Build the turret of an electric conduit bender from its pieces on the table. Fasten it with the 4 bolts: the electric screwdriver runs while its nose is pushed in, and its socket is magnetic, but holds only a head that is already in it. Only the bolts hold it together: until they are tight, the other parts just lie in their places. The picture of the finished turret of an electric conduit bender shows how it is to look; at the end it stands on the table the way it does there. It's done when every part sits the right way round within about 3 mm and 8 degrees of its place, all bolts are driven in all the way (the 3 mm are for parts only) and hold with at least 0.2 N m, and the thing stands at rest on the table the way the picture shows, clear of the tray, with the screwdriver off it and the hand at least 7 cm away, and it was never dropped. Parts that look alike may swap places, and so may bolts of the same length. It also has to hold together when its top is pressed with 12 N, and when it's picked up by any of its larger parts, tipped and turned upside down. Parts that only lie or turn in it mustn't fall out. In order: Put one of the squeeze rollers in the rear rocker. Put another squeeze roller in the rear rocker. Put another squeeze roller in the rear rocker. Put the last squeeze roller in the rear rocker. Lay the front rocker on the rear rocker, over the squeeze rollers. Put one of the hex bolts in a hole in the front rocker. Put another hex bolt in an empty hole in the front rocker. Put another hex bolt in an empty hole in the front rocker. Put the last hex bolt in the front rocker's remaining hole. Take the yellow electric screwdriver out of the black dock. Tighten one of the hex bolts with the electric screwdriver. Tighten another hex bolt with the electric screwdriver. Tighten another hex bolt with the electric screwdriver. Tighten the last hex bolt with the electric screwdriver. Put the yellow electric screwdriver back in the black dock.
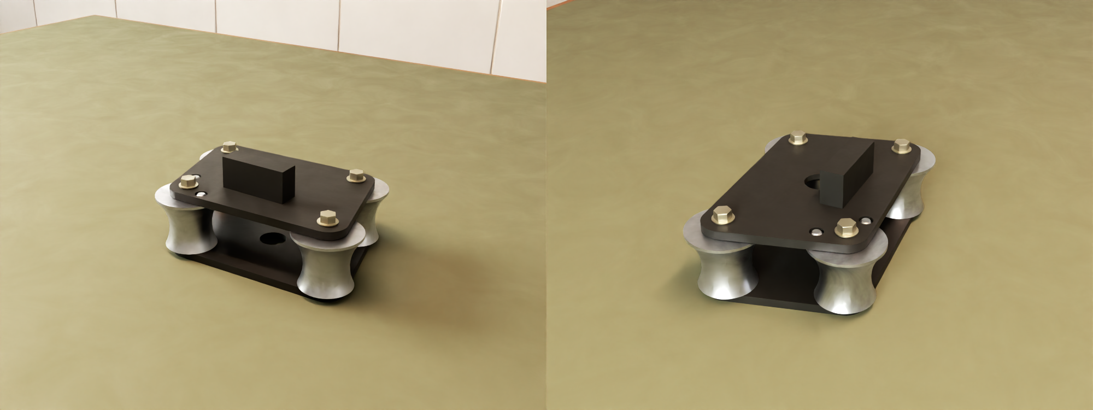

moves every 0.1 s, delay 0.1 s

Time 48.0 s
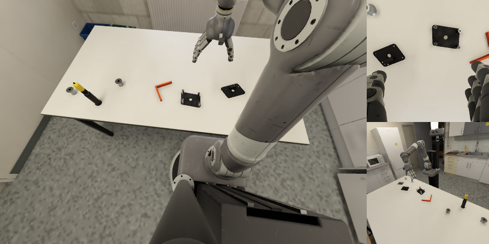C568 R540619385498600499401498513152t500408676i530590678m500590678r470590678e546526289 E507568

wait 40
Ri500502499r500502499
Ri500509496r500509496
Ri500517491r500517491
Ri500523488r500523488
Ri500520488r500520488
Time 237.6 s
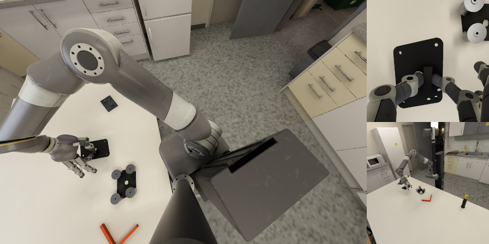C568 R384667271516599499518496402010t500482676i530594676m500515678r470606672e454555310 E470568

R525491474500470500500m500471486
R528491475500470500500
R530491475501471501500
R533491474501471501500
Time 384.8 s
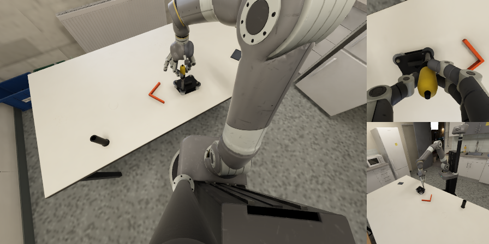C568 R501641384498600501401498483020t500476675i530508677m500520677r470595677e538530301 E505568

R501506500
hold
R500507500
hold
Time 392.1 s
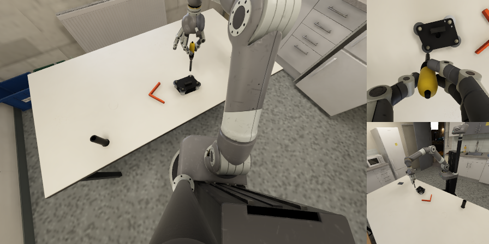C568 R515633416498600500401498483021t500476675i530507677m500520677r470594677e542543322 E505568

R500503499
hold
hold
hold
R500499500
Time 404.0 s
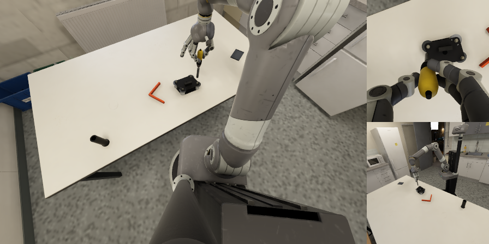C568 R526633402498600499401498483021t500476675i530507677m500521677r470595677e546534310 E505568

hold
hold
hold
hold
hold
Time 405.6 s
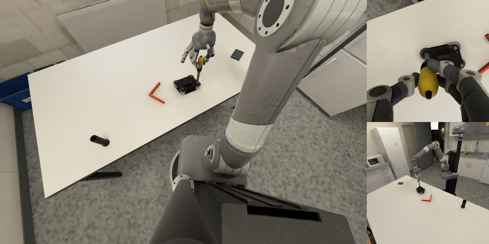C568 R526638395496600499402496483021t500476675i530507677m500521677r470594677e547532305 E505568

R501504500m500484494
R502503501
R503502502
R503502502
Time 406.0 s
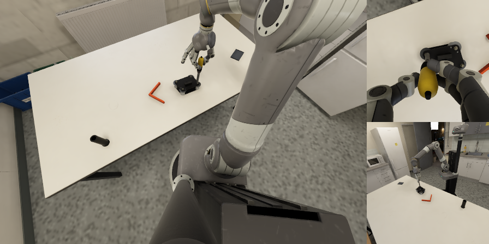C568 R527639395496600499402496483021t500476675i530507677m500521677r470594677e547532305 E505568

hold
hold
R500502500
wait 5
R500504500
R500506500
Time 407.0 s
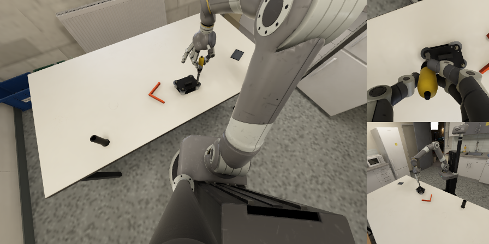C568 R527639396496600499402496483021t500476675i530507677m500520677r470594677e548532306 E505568

R500506500
R500505500
R500506499
R500506499
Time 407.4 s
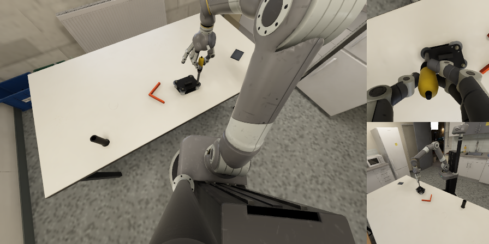C568 R527639396496600499402496483021t500476675i530507677m500520677r470595677e547532306 E505568

R500506500
R500507500
hold
hold
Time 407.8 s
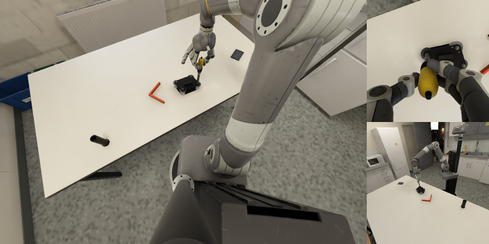C568 R527641396496600499402496483021t500477675i530507677m500520677r470594677e548532306 E505568

R500504499
R500506500
hold
R500505500
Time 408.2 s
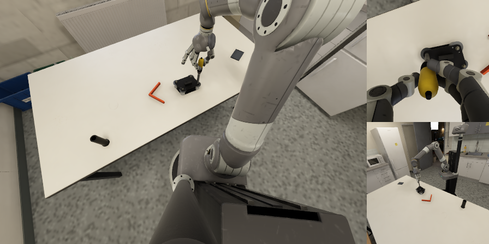C568 R527641396496600499402496483021t500477675i530507677m500520677r470595677e548532307 E505568

R500506500
hold
R500506499
R500507500
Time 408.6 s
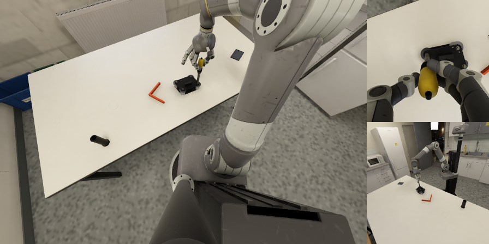C568 R527641396496600499402496483021t500477675i530507677m500520677r470595677e548533307 E505568

hold
hold
hold
R500506499
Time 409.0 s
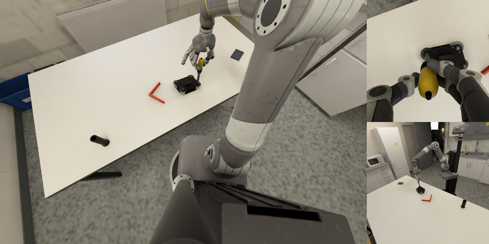C568 R527642396496600499402496483021t500477675i530507677m500520677r470595677e548533307 E505568

hold
hold
hold
R500506500
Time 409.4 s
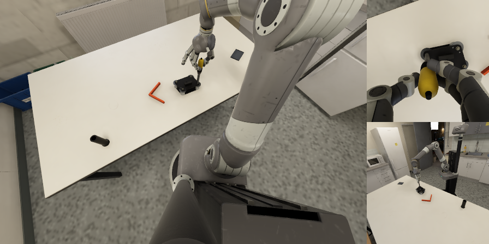C568 R527642396496600499402496483021t500477675i530507677m500520677r470595677e548533307 E505568

R500507500
hold
hold
R500507499
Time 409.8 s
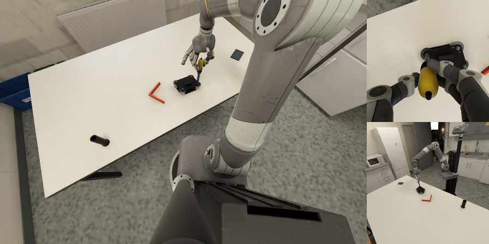C568 R527642396496600499402496483021t500477675i530507677m500520677r470595677e548533307 E505568

hold
R500507500
R500507500
hold
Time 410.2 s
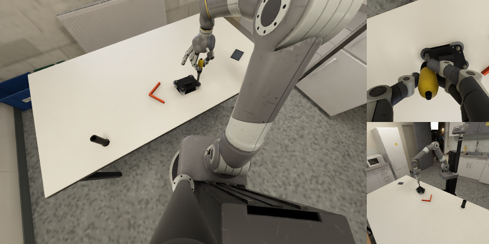C568 R527642396496600499402496483021t500477675i530507677m500520677r470595677e548533307 E505568

R500507499
R500508500
hold
hold
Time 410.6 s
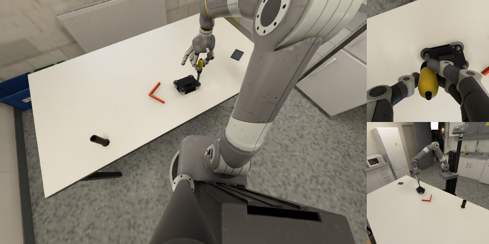C568 R527643396496600499402496483021t500477675i530506676m500521677r470595677e548533308 E505568

hold
hold
R500508499
hold
hold
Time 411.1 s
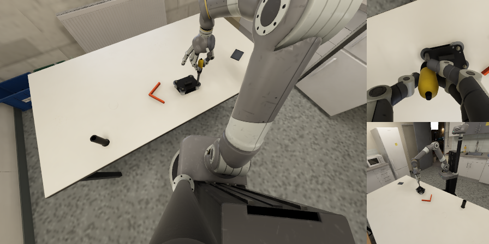C568 R527643396496600499402496483021t500477675i530507676m500520677r470595677e548533308 E505568

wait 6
R500505500
R500498500
R496488501
R487479502
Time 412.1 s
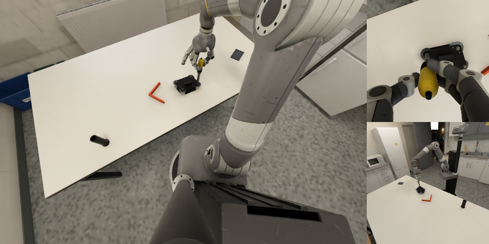C568 R527641396496600498401496483021t500476675i530507677m500521677r470594677e548533307 E505568

R476475505
R465481508
R457489511
R454493511
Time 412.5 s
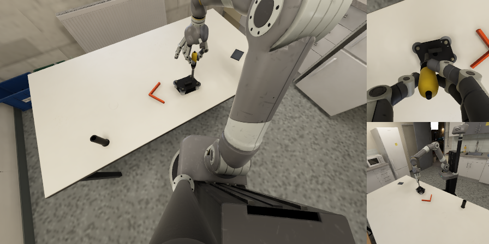C568 R515633399496600499401496483021t500476675i530507677m500521677r470594677e544533307 E505568

R455492510
R458492509
R464496508
R473504507m500483494
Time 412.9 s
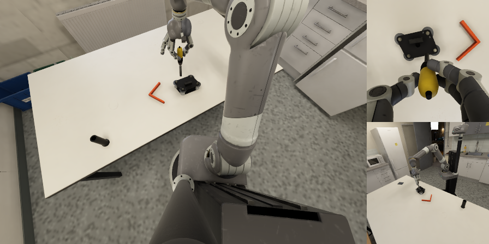C568 R496630403496600499401496483021t500476675i530507677m500521677r470594677e538537315 E505568

R483510504
R492511502
R498508500
R500504500
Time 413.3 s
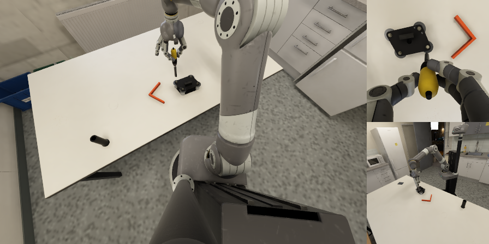C568 R489634405496600499401496483021t500476675i530507677m500521677r470594677e534541319 E505568

hold
hold
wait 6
R501500497
R501501490
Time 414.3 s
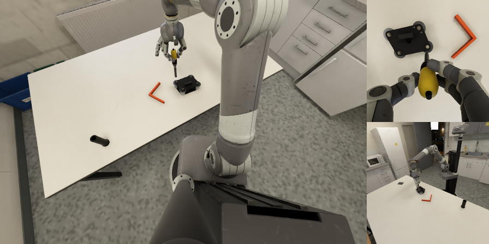C568 R489634405496600499402496483021t500476675i530507677m500521677r470594677e534541319 E505568

R502502485
R502504485
R501506488500500501500
R500506494
